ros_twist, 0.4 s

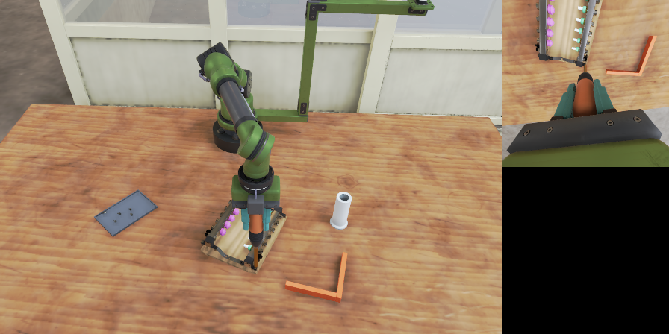R 533 86 190, 0 1 -100, -3 100 1, 32. Camera 1109 109 884, -74 -4 -68, -6 100 0

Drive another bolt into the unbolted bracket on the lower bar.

twist: {linear: {x: -0.002, y: 0.000, z: 0.054}, angular: {x: 0.00, y: 0.00, z: 0.00}}
gripper: {position: 0.016}
